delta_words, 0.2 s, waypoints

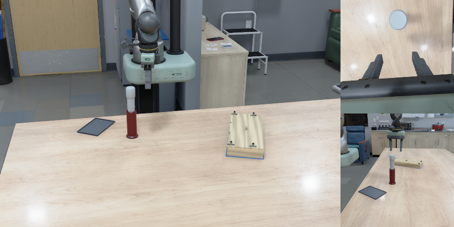R -83 542 1567, -2 100 0, 0 0 100, 60. Base. Camera 771, 0 39 92, 100 0 0

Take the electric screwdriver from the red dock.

R left 60 up 20 away 10 cw 5 tipright 1 B500500500
